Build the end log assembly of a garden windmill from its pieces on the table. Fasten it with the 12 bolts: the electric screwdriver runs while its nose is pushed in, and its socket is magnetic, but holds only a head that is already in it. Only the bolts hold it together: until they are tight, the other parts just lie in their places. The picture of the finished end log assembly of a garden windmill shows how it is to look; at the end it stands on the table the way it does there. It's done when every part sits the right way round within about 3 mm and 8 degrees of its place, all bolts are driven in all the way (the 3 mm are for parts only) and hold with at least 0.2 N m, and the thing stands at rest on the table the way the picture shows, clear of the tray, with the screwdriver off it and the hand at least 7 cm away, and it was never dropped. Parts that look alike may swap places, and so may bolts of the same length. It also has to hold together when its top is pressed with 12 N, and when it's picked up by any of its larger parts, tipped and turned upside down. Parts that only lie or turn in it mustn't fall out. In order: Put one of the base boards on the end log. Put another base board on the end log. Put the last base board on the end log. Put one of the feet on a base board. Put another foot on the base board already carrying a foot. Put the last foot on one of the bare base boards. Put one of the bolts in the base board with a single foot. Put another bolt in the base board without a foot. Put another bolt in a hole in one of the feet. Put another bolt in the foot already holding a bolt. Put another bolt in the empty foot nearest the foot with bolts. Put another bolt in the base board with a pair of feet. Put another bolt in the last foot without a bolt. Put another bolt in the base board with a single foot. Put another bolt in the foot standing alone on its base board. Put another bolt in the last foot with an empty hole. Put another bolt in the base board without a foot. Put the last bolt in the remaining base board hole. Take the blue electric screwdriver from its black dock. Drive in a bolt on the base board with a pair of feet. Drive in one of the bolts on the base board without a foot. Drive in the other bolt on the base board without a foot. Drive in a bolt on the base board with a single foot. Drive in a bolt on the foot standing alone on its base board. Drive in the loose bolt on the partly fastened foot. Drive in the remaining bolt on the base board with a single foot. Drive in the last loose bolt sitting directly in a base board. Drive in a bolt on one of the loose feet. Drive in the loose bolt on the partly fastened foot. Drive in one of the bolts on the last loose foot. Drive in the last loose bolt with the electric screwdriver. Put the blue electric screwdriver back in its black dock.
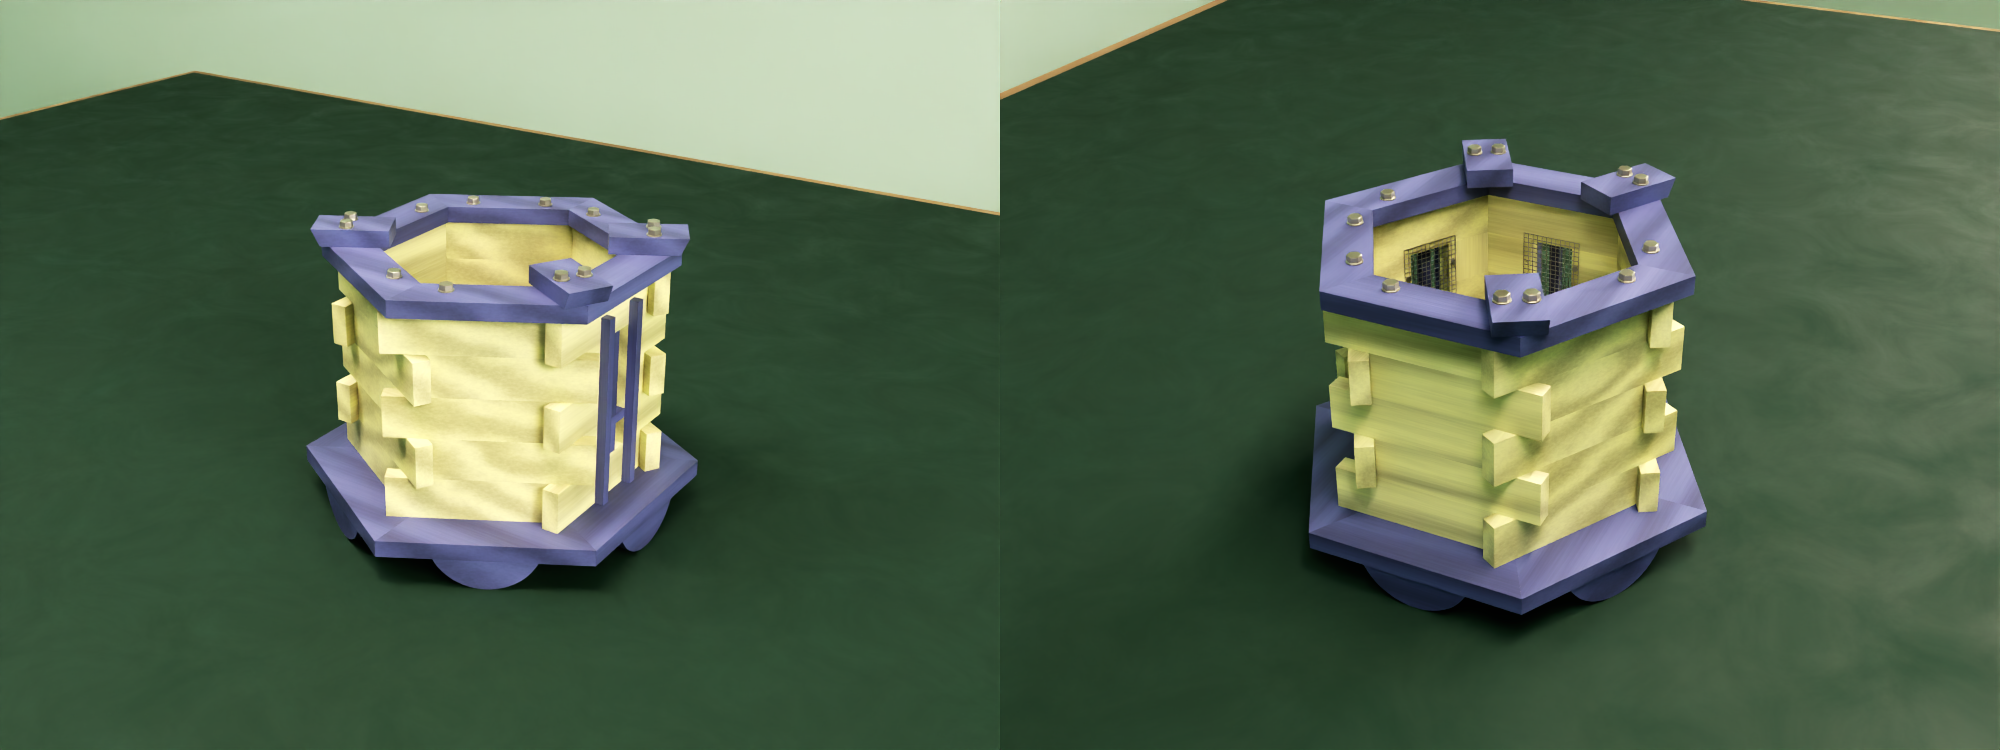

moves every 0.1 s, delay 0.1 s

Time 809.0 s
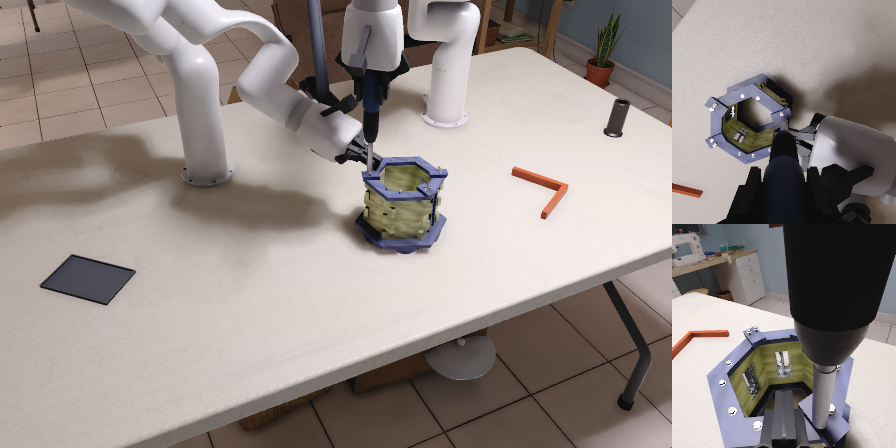C538 R518668508584535458452511413000e396574527 L514627501500600501405500531034e564570595

hold
hold
hold
L500506500
L501501500
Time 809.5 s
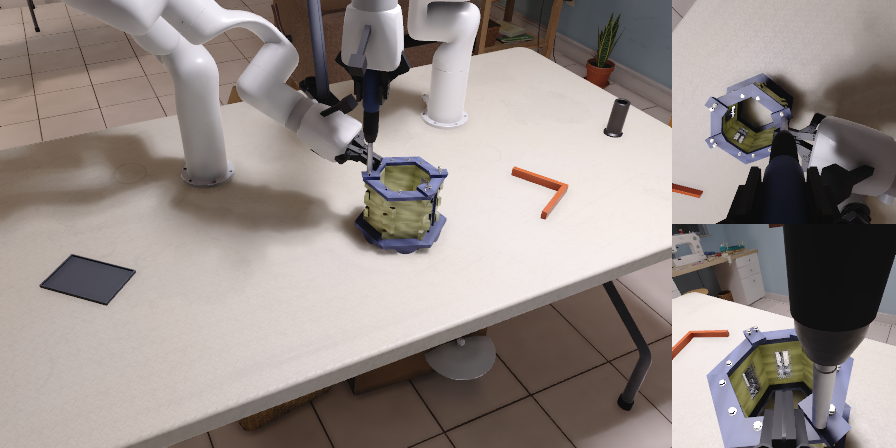C538 R518668508584535458452511413000e396574527 L514627501500600501405500531034e564570595

L501495500
L501491501
L500488500
L500485498
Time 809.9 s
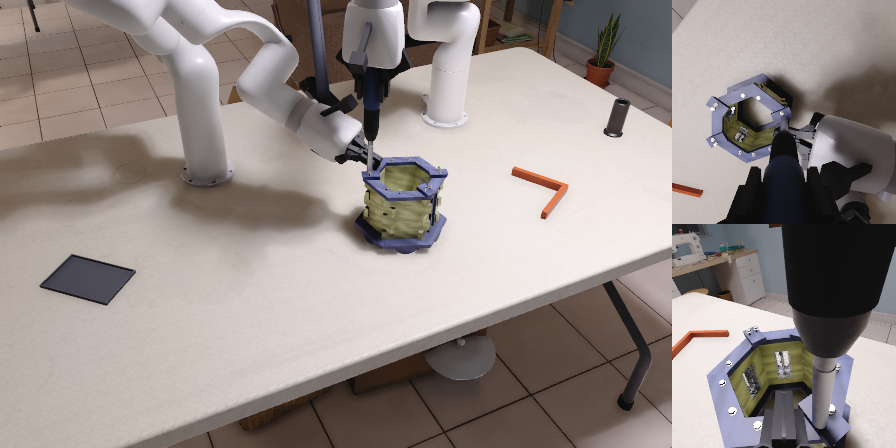C538 R518668508584535458452511413000e396574527 L515626501500600500405500531034e564569596

L500487495
L501497494
L501500493
L500502496
